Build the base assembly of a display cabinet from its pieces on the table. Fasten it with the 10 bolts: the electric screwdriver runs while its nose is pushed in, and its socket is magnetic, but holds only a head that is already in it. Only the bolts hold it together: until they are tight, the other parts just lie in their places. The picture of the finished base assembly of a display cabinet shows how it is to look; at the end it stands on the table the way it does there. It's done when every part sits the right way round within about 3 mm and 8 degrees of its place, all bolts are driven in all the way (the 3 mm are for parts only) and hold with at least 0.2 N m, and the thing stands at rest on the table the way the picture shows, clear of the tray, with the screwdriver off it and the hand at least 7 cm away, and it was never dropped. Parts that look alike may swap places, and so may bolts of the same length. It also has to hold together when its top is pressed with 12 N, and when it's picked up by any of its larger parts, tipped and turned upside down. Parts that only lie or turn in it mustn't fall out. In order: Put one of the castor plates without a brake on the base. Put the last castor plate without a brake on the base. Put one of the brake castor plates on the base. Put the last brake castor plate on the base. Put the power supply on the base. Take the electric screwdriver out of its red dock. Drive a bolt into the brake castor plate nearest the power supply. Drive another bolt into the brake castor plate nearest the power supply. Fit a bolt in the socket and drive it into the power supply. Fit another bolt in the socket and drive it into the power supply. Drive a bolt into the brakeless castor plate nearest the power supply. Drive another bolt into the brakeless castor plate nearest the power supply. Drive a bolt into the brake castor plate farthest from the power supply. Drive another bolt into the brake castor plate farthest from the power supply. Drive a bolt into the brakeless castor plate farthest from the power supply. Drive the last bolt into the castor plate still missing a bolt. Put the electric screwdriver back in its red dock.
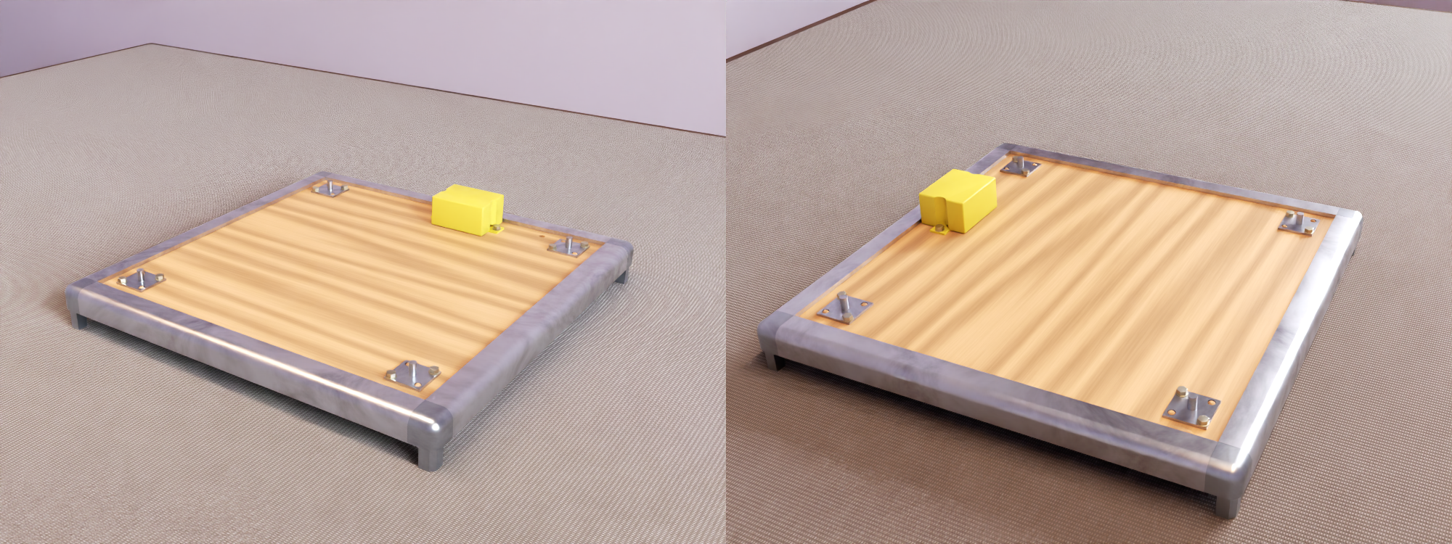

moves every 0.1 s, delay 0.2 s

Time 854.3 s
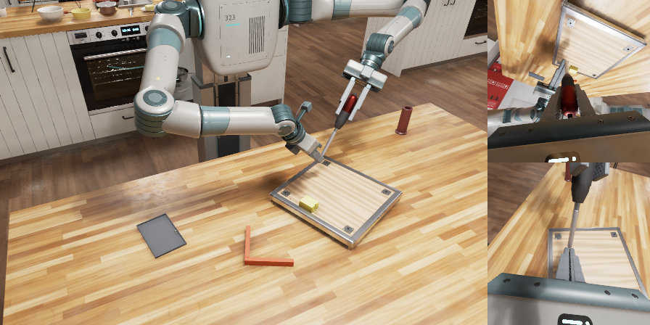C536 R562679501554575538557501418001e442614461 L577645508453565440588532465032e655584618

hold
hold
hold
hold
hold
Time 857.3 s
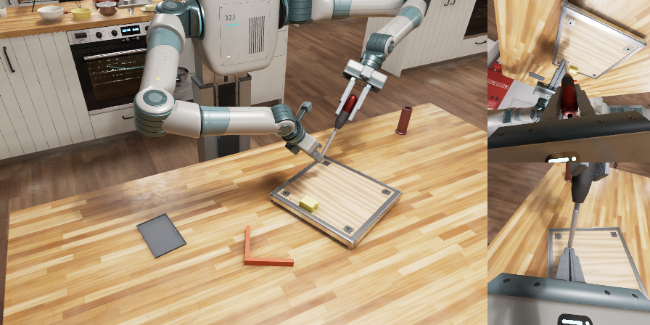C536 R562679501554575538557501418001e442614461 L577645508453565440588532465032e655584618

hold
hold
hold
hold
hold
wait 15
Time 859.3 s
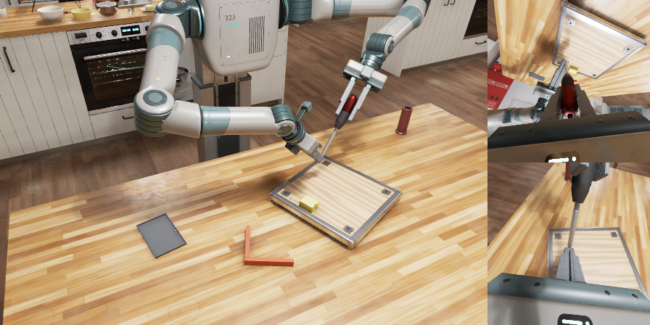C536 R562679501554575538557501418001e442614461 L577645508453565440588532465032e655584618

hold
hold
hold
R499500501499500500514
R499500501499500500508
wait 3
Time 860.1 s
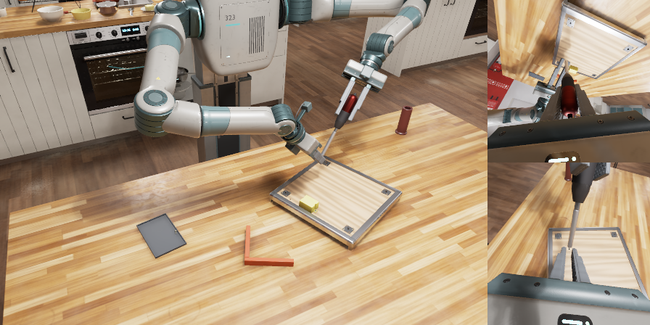C536 R562679501554576538557500418009e443614461 L577645508453565440588532465032e655584618

hold
R496501499
R491506496
R481508492
R469507487501500500500
R458505482503504503500 L502500497502498499500
R449504477507513509500 L510502489507492497500
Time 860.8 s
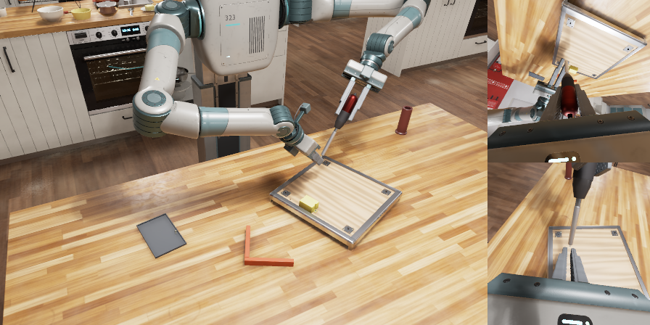C536 R560680500554576537557500418009e441614461 L577645508453565440588532465032e655584618

R444505473512523516500 L522505478513484495500
R442507470516533522500e460481501 L535509466519476493500
R442508470518539526505 L546511459523469491500
R442508471518543527500 L553511456523464489500
R442508471517545527497 L557510456522460487500e483476425
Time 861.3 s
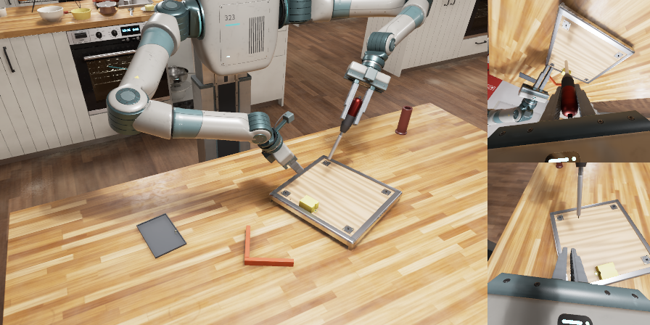C536 R542683491551579535539515409009e424612462 L583647503463573442593531480032e655582610

R441509472516547526500 L559509456520458486500
R441509472515548525500e469483505 L555508459517460485500
R441509472514549525500 L547508463513465486500
R441508473513550524500 L535511472508473488500
R440507473511551523500 L522515483504482492500
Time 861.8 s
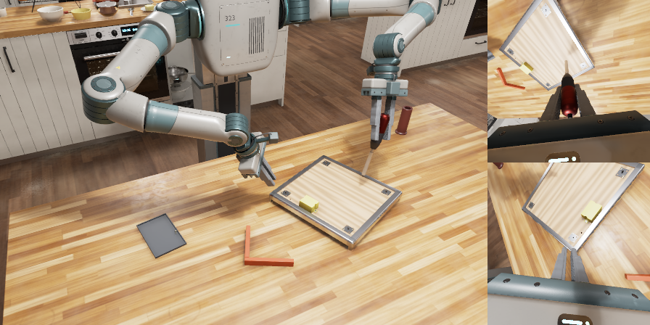C536 R519687479540588527473540412011e410605463 L604652486502591459592514535032e649574583

R440506473510551522505 L511517493
R440506471508552521500e473487509 L504514499501496498500
R441507471507552520497 L501510502
R441508470505553519500 L500505501
R441508471504554518500 L499503501
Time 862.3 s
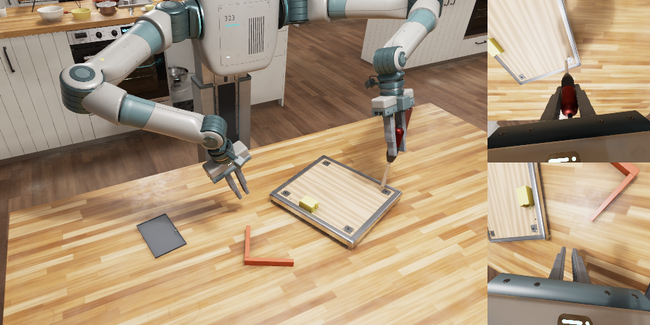C536 R496690468528594518415533459016e398599467 L614658478520593469582501558032e643574569

R441507471502554517500
R441506472501554516500e479494511 L499501501
R441506472499554515500 L499501502
R444506472498553514505 L500501502
R448508473497549512500
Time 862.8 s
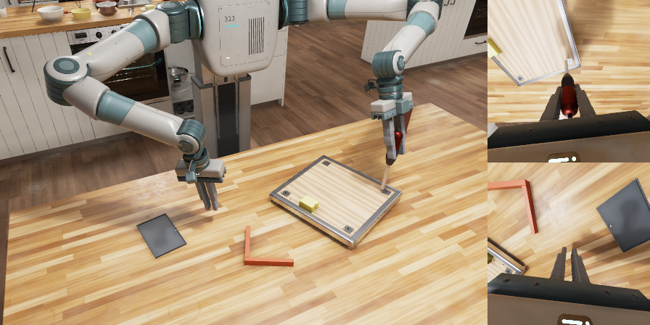C536 R474693456514599508405511528013e387596472 L613660478521593470581501558032e643575568

R457509478497540509500
R470511485497528506497
R481513491498517504500e500503500
R490515496498509502500
R496514499499505502500
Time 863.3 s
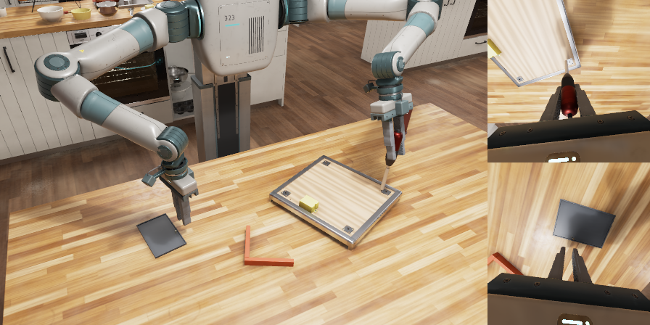C536 R455696447502600501438501578015e381596476 L613661479521593470581501558032e643575568

R498509501499502501500
hold
hold
R500499501
hold
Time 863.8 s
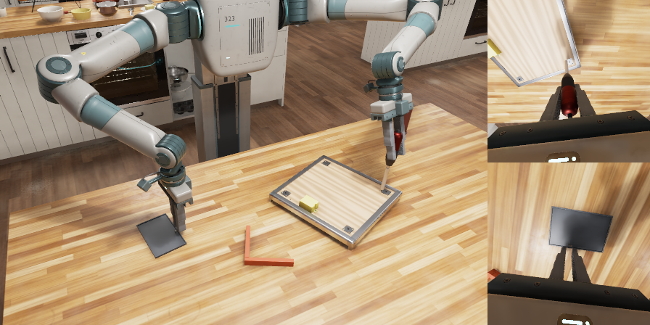C536 R452701445500600499444500583015e381597475 L614661479521593470581501558032e643575568

hold
hold
R500499501
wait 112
R500499501500494500500 L500499501
R500498501500485500500 L501499500
R499498500500472500500 L502499500
R498497500500459500500 L502499500
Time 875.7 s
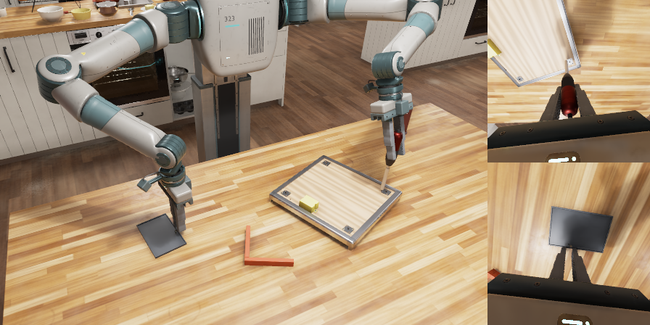C536 R452701445500600499444501583015e381598475 L614661479521593470581501558032e643575568

R498497499500450500500e503495498 L501500501e499499498
R498496499500446500500 L501501502
R499496499500444500500 L500502502
R499496499500443501500 L500503501
R499497499500443501500e504495497 L500503501
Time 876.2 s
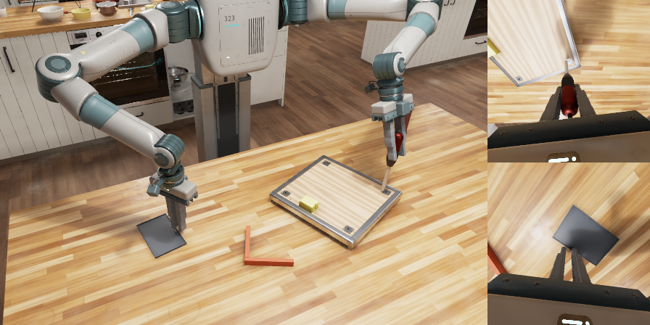C536 R452701445500600500410500544015e381596475 L614661478521593470581501558032e643575568

R498497499500443500500 L500501501
R498497498500443500500
R498496499500442500503
R499496498500442500500e504495497
R499496499500442500500
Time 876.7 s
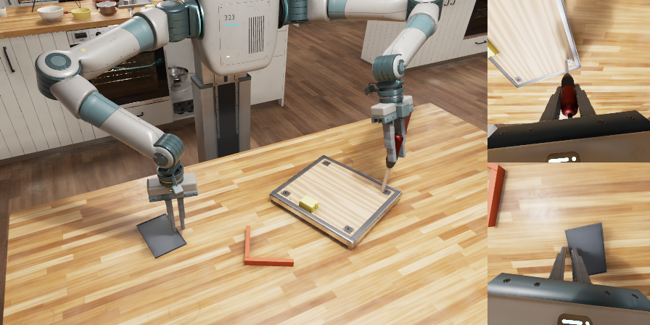C536 R451700444500600500405500470015e382595475 L614663478521593470581501558032e643576568

R499496498500443500495
R499496499500443500500
R498496498500443500500e503495498
R498496498500443500500
R498496498500443500500
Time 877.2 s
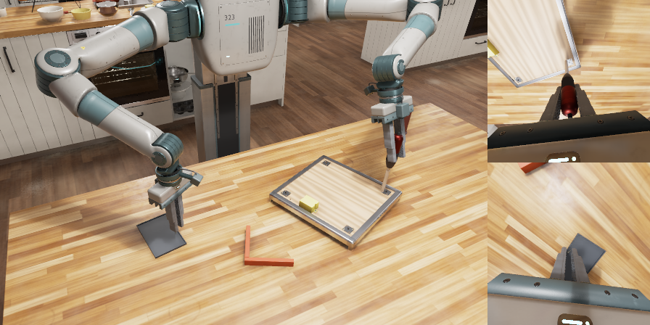C536 R451699443500600500453500412013e382593475 L614663478521593470581501558032e643576568

R498496499500442500500
R499496499500442500500e503496497
R499496499500442500503
R499496499500443500500
R499495499500443500496
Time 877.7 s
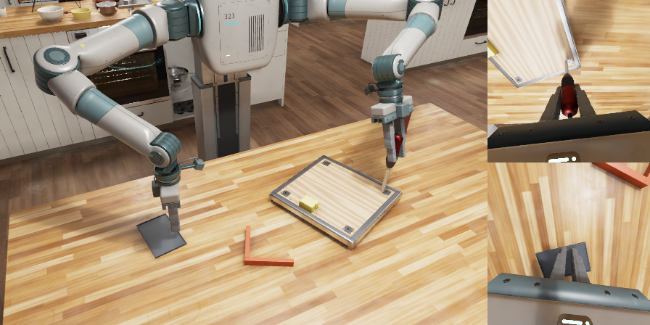C536 R450698442500600500520500402013e382591475 L614663478521593470581501558032e643575568

R499495499500443500500e504495497
R499496499500443500497 Le499498497
R499496498500443500500e505495497
R500496498500445500500
R500500499500453500500
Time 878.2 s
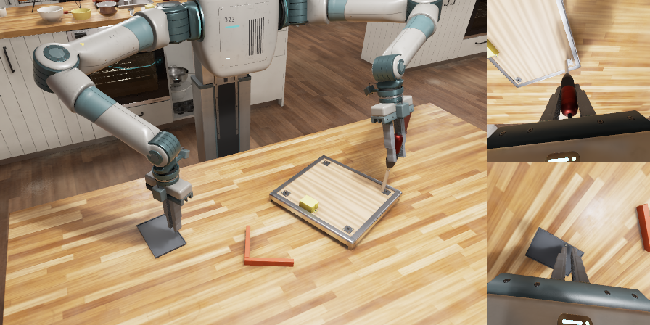C536 R450697441500600500587500450012e382589474 L614663478521593470581501558032e643576568

R500504500499464500500
R500509500499477500500
R500514500499487500500
R500513500500494500500
hold
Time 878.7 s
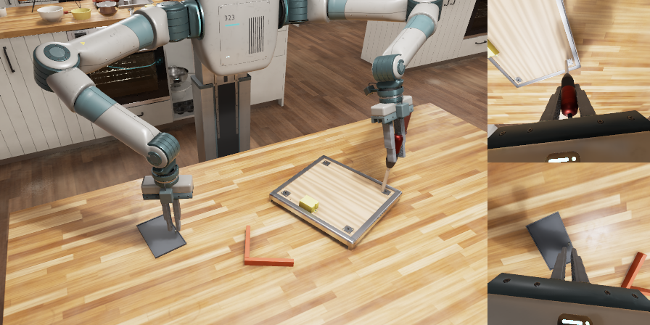C536 R450697440500600500600500507012e383589474 L614663478521593470581501558032e643576568

hold
hold
hold
hold
hold
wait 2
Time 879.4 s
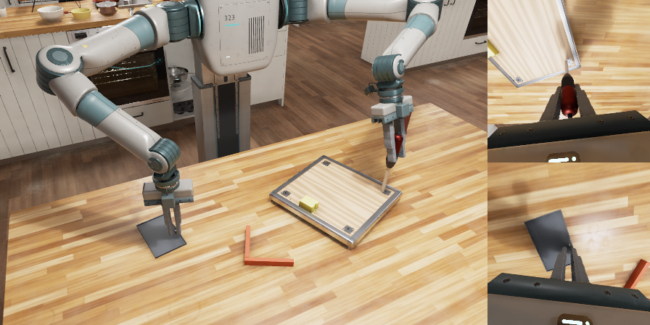C536 R450701440500600500599500512012e384591473 L614663478521593470581501558032e643576568

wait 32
R499499507 L500499501
R498500515 L500501501
R497501519500500501500 L500503501
R497503517 L500505501
R498504512
R499504507 L500505501
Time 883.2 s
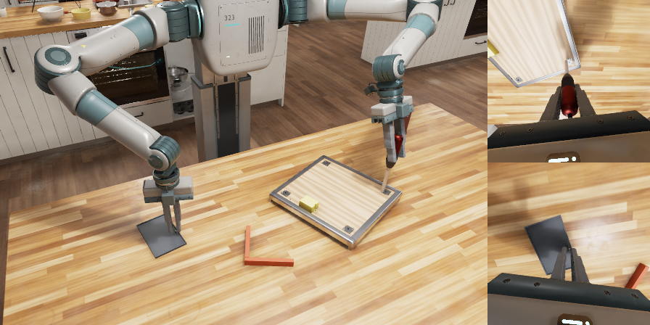C536 R449701444500600500599500512012e382591474 L614663478521593470581501558032e643576568

R500504504e504499498
hold
R501502502
L500504501
R501501501
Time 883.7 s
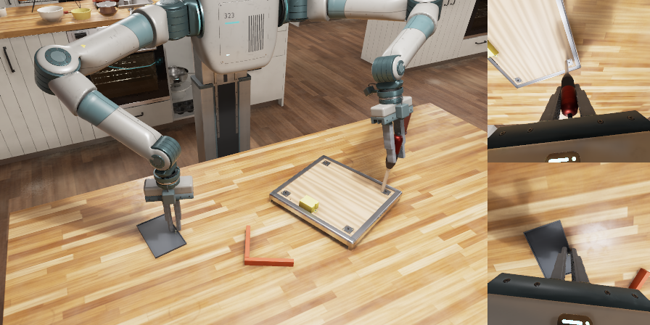C536 R449703446499600500599501512012e382591474 L614663478521593470581500558032e643576567

R501501501
hold
R500500501
L500504501
R500499501500500500497
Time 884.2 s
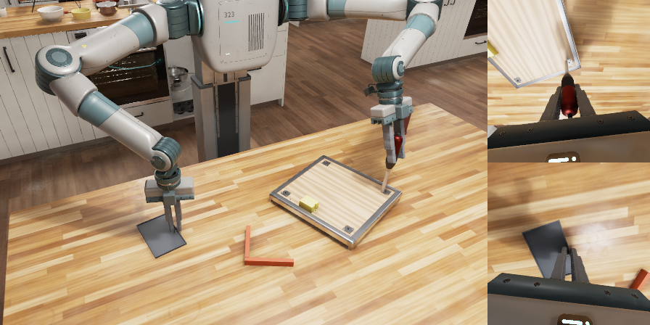C536 R449704446499600500599501512012e383591474 L614664478521593470581500558032e643575567

hold
L500504501
hold
hold
hold
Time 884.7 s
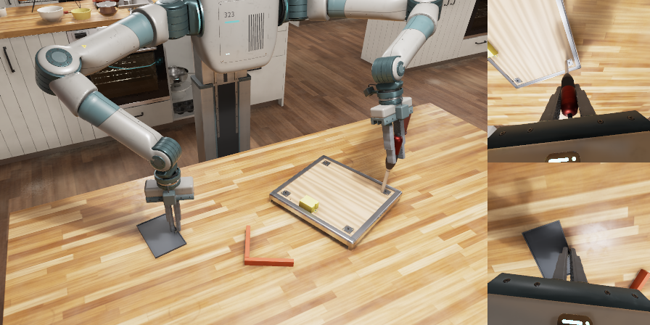C536 R449704446499600500599501512007e383591474 L614664478521593470581500558032e643575567

hold
R499499500
R497498499 L500504502
R494497497
R491497494
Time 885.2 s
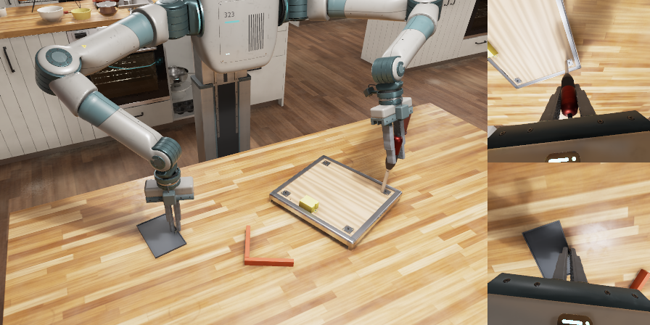C536 R449704446499600500599501512007e383591474 L614664478521593470581500558032e643576567

R489497493 L500504501
R488498491 L500504501
R489499493
R492500495 L500504501
R495501497
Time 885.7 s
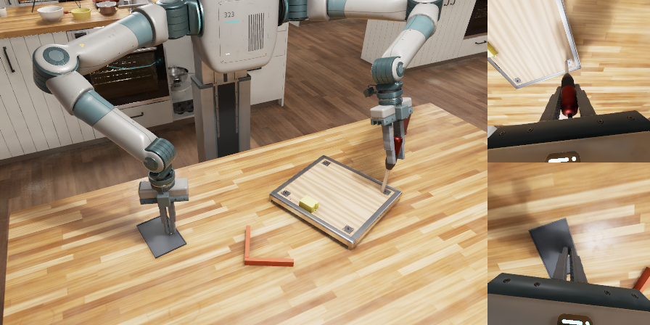C536 R445703443499600500599501512007e381591475 L614664478521593470581500558032e643576567

R498501499499500500504 L500504502
hold
L500504502
hold
hold
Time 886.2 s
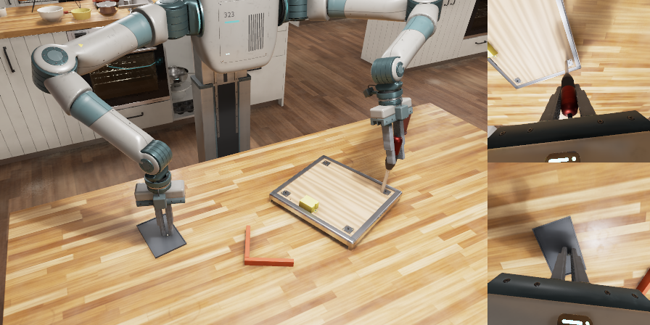C536 R444704442499600500599501512011e380591476 L614664478521593470581500558032e643576567

R500495500 L500503501
R500491500 L500500501
R500487496 L500499501
R501487492 L500499501
R501489487
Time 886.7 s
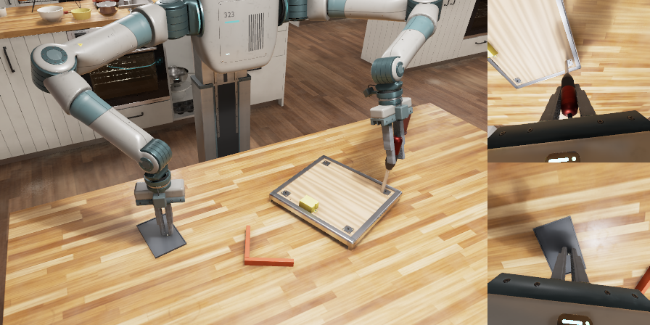C536 R444702442500600499599501512011e379591476 L614664478521593470581500558032e643576567

R502492485
R502495488
hold
R501498497
hold
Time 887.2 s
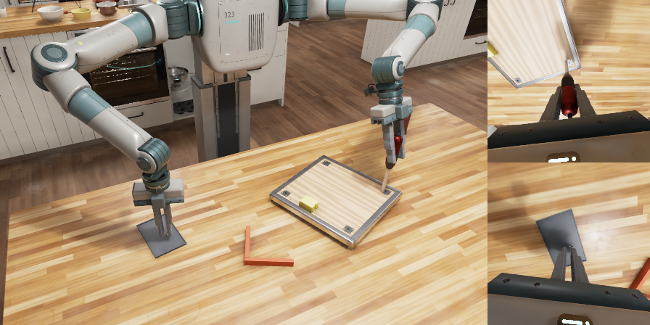C536 R444699437499600500599501512011e380590476 L614664478521593470581500558032e643575567

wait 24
R500494501500501500500
R500487501500503500500
R501484501500511500500
R501486502500522500500
R502491503500535500500
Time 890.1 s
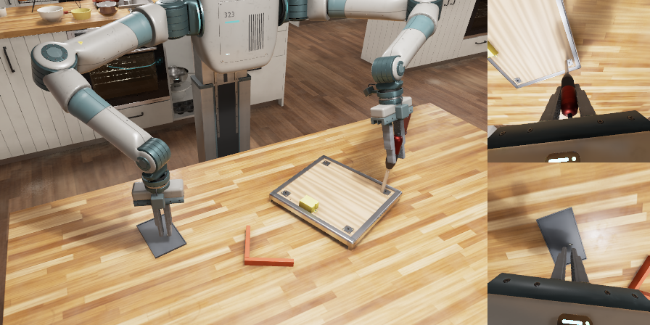C536 R444698437499600500599501512011e380589476 L614664478521593470581500558032e643575567

R501496504500545500500
R502500504500551500500e503501498
R502502504500554500500
R502502504500554500500
R502502504500555500500
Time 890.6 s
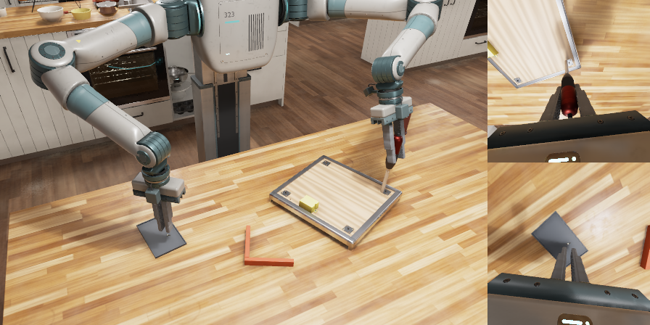C536 R444695437499600500595501468011e379589476 L614664478521593470581500558032e643575567

R502502504500555500500
R502502503500555500500e503503498
R501502503500555500500
R501503504500555500500
R501502504500555500500
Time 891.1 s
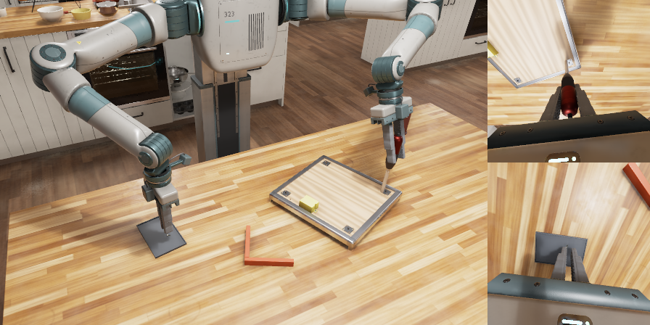C536 R445696438499600500549501413011e380590476 L614664478521593470581500558032e643575567

R501502504500555500500
R502502504500555500500e502503499
R502503504500555500500
R502503504500555500500
R502503504500555500500
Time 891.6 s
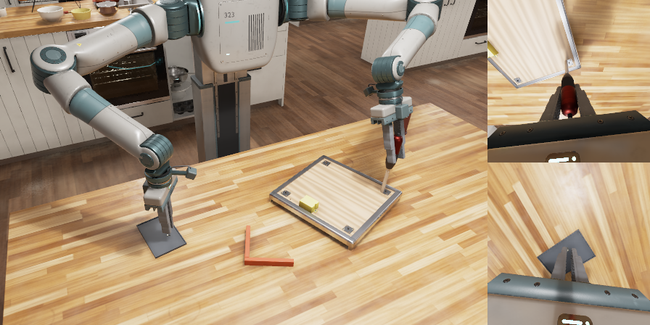C536 R445697439500600501477501403011e379592476 L614664478521593470581500558032e643576567

R501502504499555500500e502503499
R502502503499555500500
R502502503500555500500
R502502503500555500500
R501502503500555500500
